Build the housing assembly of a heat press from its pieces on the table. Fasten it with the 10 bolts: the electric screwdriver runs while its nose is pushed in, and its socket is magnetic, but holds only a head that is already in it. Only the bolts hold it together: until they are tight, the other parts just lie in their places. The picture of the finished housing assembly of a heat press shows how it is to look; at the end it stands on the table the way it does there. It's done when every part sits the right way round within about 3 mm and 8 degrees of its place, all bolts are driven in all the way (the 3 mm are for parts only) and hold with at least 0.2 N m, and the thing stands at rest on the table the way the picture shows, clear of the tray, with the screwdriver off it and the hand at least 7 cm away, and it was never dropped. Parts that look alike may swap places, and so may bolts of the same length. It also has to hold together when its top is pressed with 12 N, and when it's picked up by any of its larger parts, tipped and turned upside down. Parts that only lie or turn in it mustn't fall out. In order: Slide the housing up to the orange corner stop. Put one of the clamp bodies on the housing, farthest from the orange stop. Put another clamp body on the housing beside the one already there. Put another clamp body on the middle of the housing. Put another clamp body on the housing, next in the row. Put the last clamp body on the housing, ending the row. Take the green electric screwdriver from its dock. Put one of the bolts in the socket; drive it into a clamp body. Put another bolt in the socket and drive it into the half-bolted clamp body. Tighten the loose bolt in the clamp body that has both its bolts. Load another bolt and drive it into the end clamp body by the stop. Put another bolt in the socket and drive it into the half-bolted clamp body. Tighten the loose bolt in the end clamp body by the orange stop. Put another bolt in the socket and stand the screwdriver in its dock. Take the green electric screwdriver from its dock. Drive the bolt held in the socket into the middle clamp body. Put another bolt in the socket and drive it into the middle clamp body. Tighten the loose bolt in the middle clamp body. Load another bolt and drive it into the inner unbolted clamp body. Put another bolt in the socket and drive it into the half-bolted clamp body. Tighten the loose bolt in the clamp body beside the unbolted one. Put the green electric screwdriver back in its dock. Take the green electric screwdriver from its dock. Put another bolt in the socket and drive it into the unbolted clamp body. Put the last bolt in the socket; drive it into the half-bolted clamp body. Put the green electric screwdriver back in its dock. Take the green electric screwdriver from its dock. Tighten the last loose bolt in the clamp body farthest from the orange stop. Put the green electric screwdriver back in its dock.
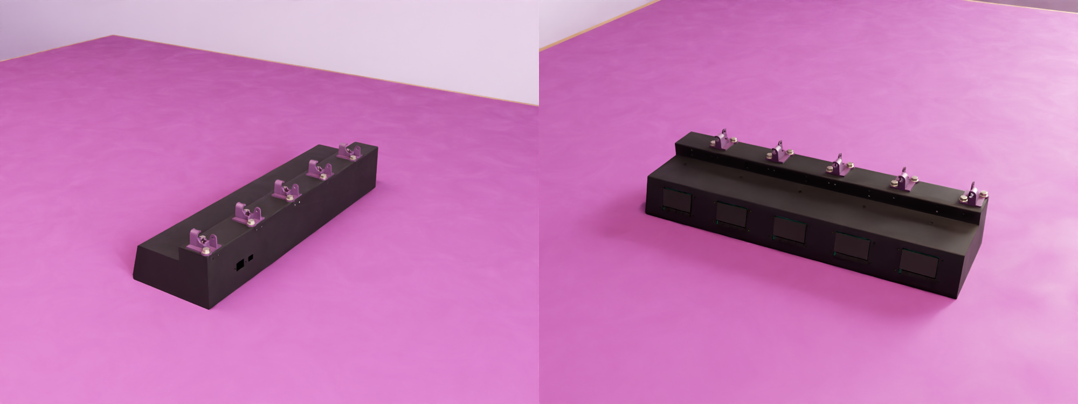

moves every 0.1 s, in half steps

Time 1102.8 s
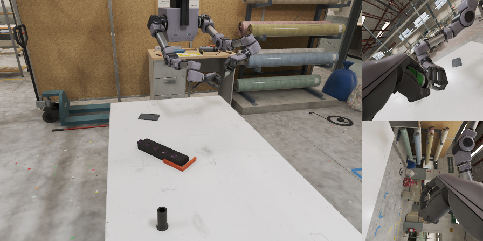C527 R572643657584551482534477591000t516540608i521551610m505544567r488541559l473539553e487613712 L583617662464592487585538535028t515475624i522433625m505432625r488457556l472460551e584587743

Li500518494m499518492
R501498501 Li500518494m499518492
R503496503 Li500518494m499518492
Li500518494m499518492
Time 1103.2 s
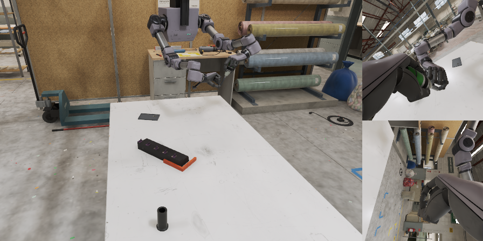C527 R572643657584551482534477591000t516539609i521551610m505544567r488541559l473539553e487613712 L583616662464592487585538535028t515475624i522433625m505432625r488457556l472460551e584587743

R500500500 Li500518494m499517492
Li500518494m499517492
Rt500504498 Li500518494m499518492
R501500499 Li500518494m499518492
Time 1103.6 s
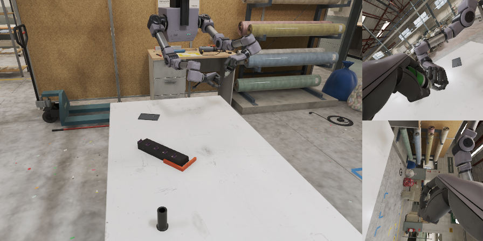C527 R572643657584551482534476591000t516539608i521551610m505544567r488541559l473539553e487613712 L583617662464592487585538535028t515475624i522433625m505432625r488457556l472460551e584587743

Li500518494m499518492
Li500518494
Li500518494m499518492
Li500518494
Li500518494m499517492
Li500518494m499517492
L501498499i500518494m499518492
Li500518494m499518492
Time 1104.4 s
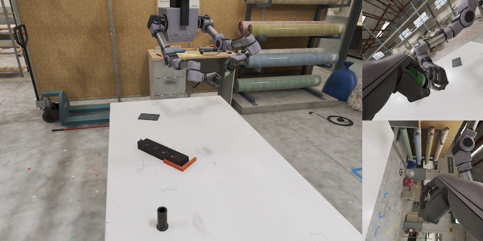C527 R572643657584551482534476591000t515539608i521550610m505544567r488541559l473539553e487613712 L583617662464592487585538535028t515475624i522433625m505432625r488457556l472460551e584587743

L503498500i500518494m499518492
L503500500i500518494m499518492
L503500500500498500500i500518494m499518492
L500498500503496500500i500518494m499518492
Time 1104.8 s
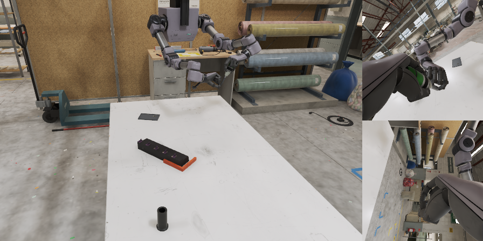C527 R572643657584551482534476591000t515539608i521550610m505544567r488541559l473539553e487613712 L583617662464592487585538536028t515475624i522432625m505432625r488457556l472460551e584587743

L499498499503496500500i500518494m499518492
R500500500 L497498497501494501500i500518494m499518492
L497498497501494501500i500518494m499518492
L497498497501492501500i500518494m499517492
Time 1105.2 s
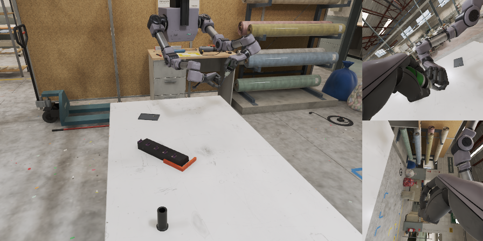C527 R572643657584551482534476591000t515539608i521550610m505544567r488541559l473539553e487613712 L583617662464592488583538540028t514475624i522433625m505432625r488457556l472460551e583589744

L499498499503492503500i500518494m499517492
L499500499504492501500i500518494m499517492
Rt501505498 L501500499504490501500i500518494m499517492
L501500499504486504500i500518494m499518492
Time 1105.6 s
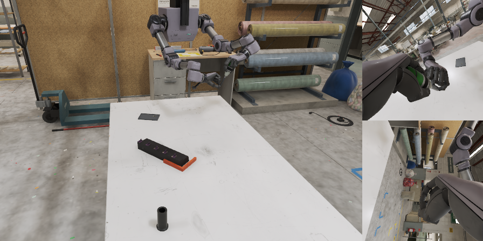C527 R572643657584551482534476591000t515539608i521550610m505544567r488541559l473539553e487613712 L582617662464593488580537547028t514475624i522433625m505432625r488457556l472460551e582592745

L500500500507482504500i500518494m499518492
L499500499509480505500i500518494m499518492
L499502499510476504500i500518494m499517492
Rt501504499 L500502497512472505500i500518494m499517492
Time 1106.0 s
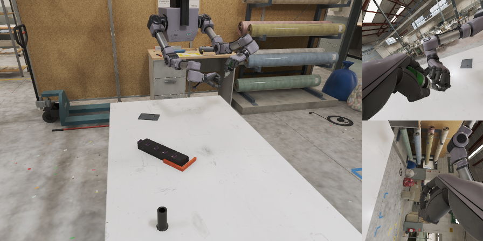C527 R572643657584551482534476591000t515539608i521550610m505544567r488541559l473539553e487613712 L583617662463592489571536561028t514475624i522433625m505432625r488457556l472460551e581598747

L499502499513468506500i500518494m499517492
L499500499515466508500i500518494m499518492
L500500500515466508500i500518494m499518492
L501500499514466505500i500518494m499518492
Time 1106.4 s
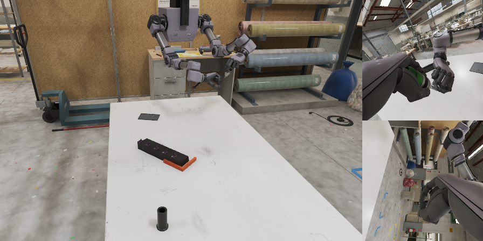C527 R572643657584551482534476591000t516539609i521550610m505544567r488541559l473539553e487613712 L582617662461592490552531579028t514475624i522433625m505432625r488457556l472460551e577604750

L500500497514466505500i500518494m499518492
L500498497516468506500i500518494m499518492
Ri500497497 L499500499516468506500i500518494m499517492
Rt501505498 L499500499513466506500i500518494m499518492
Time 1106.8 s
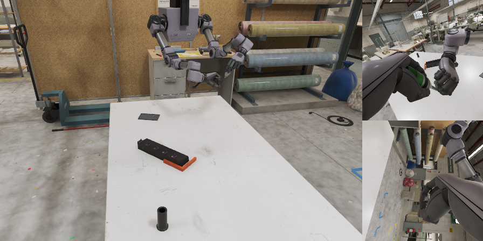C527 R572643657584551482534476591000t516539609i521550610m505544567r488541559l473539553e487613712 L582617662459591491530522593028t514475624i522433625m505432625r488457556l472460551e572608752

L499500499513468506500i500518494m499518492
L499500499513472504500i500518494m499517492
L500500497513472504500i500518494m499517492
Rt500505498 L499500499510476504500i500518494m499517492
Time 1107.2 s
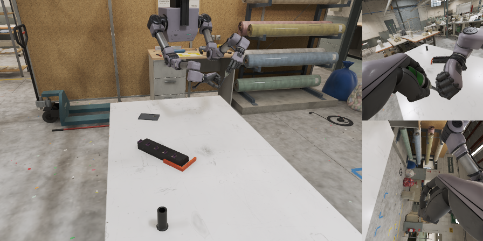C527 R572643657584551482534476591000t516539609i521550609m505544567r488541559l473539553e487613712 L582617661458590491507513599028t514475624i522433625m505432625r488457556l472460551e567610752

L499500499i500518494m499518492
Li500518494m499518492
L500500497500500500500i500518494m499517492
Li500517494m499517492
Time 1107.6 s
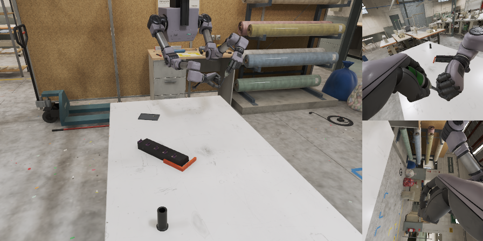C527 R572643657584551482534476591000t516539609i521550609m505544567r488541559l473539553e487613712 L582617661457590491502511599028t514475624i522433625m505432625r488457556l472460551e566610752

Li500517494m499517492
Li500518494m499518492
Lt504467488i500518494m499518492
L500500500i500518494m499518492
L500498500i500518494m499518492
L503496500i500518494m499518492
Li500518494m499518492
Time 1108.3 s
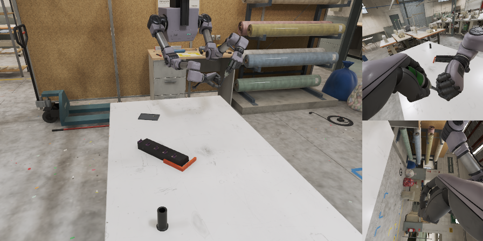C527 R572643657584551482534476591000t515539609i521551609m505544567r488541559l473539553e487613712 L582616662457590491502511599028t514475624i522433625m505432625r488457556l472460551e566610752

L503496500i500518494m499518492
Li500518494m499518492
L501496499i500518494m499518492
Lt505468488i500518494m499518492
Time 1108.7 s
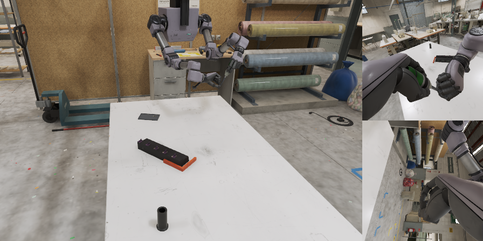C527 R572643657584551482534476591000t515540608i521551610m505544567r488541559l473539553e487613712 L582616662457590491502511599028t514475624i522433625m505432625r488457556l472460551e566610752

Li500518494m499518492
Li500518494m499518492
Lt504467488i499518494m499518492
Li499518494m499518492
Li499518494m499518492
Li500518494m499518492
L500498500t504468488i500518494m499518492
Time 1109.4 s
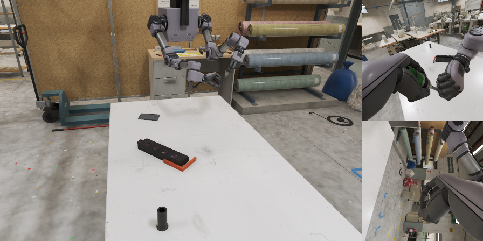C527 R572643657584551482534476591000t515540608i521551609m505544567r488541559l473539553e487613712 L582616662457590491502511599028t514475624i522433625m505432625r488457556l472460551e566610752

L500500500i500518494m499518492
Li500518494m499517492
L499498501i500518494m499518492
L499498499i500518494m499518492
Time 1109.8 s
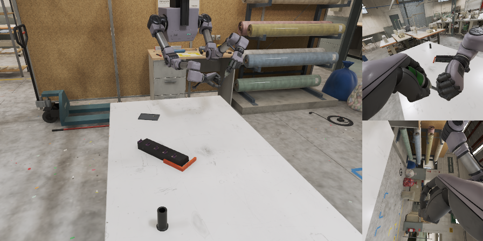C527 R572643657584551482534476591000t515540608i521551610m505544567r488541559l473539553e487613712 L582616662457590491502511599028t514475624i522433625m505432625r488457556l472460551e566610752

L497498497497502500500i500518494m499518492
L498498496497504500500i500518494m499518492
L501498496497506500500i500518494m499518492
L503498497496506499500i500518494m499518492
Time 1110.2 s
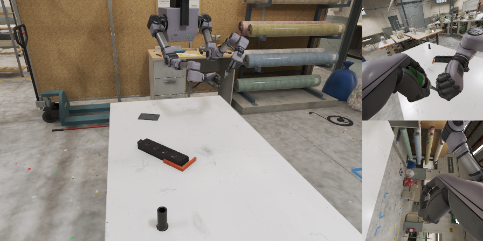C527 R572643657584551482534476591000t515540608i521551609m505544567r488541559l473539553e487613712 L582616661457590491505512599028t514475624i522433625m505433625r488457556l472460551e567610751

L503498500496506499500i500518494m499518492
L501500501496508499500t504467488i500518494m499518492
L501500501496508499500i500518494m499518492
L500500500494510497500i500518494m499518492
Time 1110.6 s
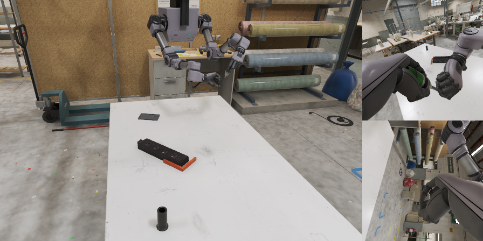C527 R572643657584551482534476591000t515540608i521551609m505544567r488541559l473539553e487613712 L582616662458590491511514598028t514475624i522433625m505432625r488457556l472460551e568609752

L499502499493512499500i500518494m499518492
L499502499491514498500i500518494m499518492
Rt501504498 L499500499490518496500i500518494m499518492
L497500500488524495500i500518494
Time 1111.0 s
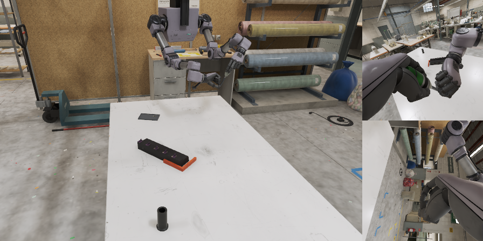C527 R572643657584551482534476591000t515540608i521551609m505544567r488541559l473539553e487613712 L582617662459591491522519596028t514475624i522433625m505433625r488457556l472460551e570609752

Rt501505498i500496497m500500499 L499500499486526495500i500518494m499517492
Ri500495497m500500498r500501499l500501499 L500500500486528495500i500518494m499518492
Rt501506497m500500497r500501498 L500500500484532494500i500518494m499517492
Rr500501498l500501498 L500498500483534495500i500518494m499518492
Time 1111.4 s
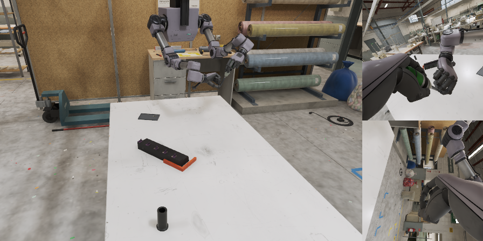C527 R572643657584551482534476591000t515540608i521551610m505544565r488542558l472540553e487613712 L582617662461592491543527586028t514475624i522433625m505433625r488457556l472460551e575606751

Rm500501498r500501498 L500500500483534495500i500518494m499518492
L503500500484532494500i500518494m499518492
L503500500484532494500i500518494m499518492
L503500500483532495500i500518494m499518492
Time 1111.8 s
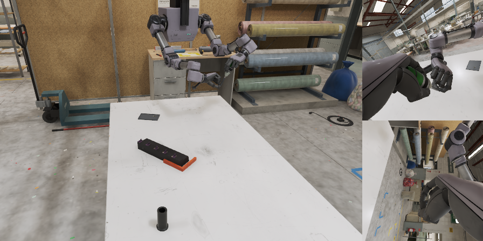C527 R572643657584551482534476591000t515540608i521551610m505545563r488543556l472540551e487613712 L582617662463592490565534568028t515475624i522433625m505433625r488457556l472460551e579600749

L500500500484532494500i500518494m499518492
L499500499486530495500i500518494m499518492
L499500499486530495500i500518494m499518492
L500500500487528494500i500518494m499518492
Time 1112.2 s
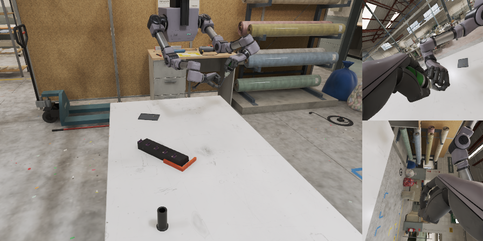C527 R572643657584551482534476591000t515540608i521550610m505545563r488543556l472540551e487613712 L583617662463592488579538547028t515475624i522433625m505433625r488457556l472460551e583593746

L500500500488524495500i500518494m499518492
L499500499491514498500i500518494m499518492
Li500518494m499518492
Li500518494
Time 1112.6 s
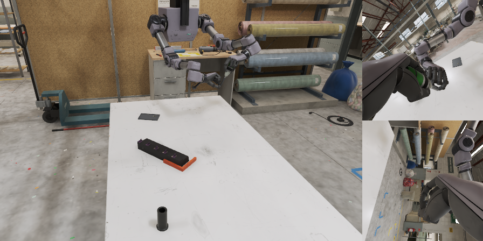C527 R572643657584551482534476591000t515540608i521550610m505545563r488543556l472540551e487613712 L583617662464592487585538535028t515475624i522433625m505433625r488457556l472460551e584588744

L500500497500500500500i500518494m499518492
L500500497i500518494m499518492
Li500518494m499518492
Li500518494m499518492
Li500518494m499518492
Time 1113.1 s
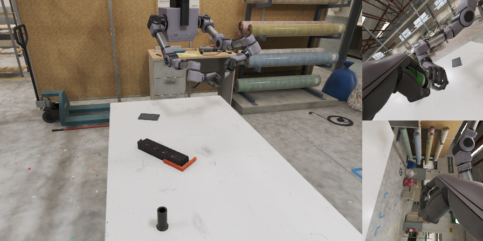C527 R572643657584551482534476591000t515540608i521550610m505545563r488543556l472540551e487613712 L583617662464592487585538535028t515475624i522433625m505433625r488457556l472460551e584587743

Li500518494m499518492
Li500518494m499518492
Li500518494m499518492
L500500500i500518494m499518492
L500498500i500518494m499518492
L500496500i500518494m499518492
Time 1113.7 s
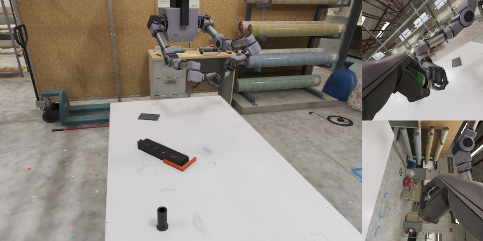C527 R572643657584551482534476591000t515540608i521550610m505545563r488543556l472540551e487613712 L583617662464592487585538535028t515475624i522433625m505433625r488457556l472460551e584588744

L503494500i500518494m499518492
Li500518494m499518492
L501496501i500518494m499518492
Li500518494m499518492
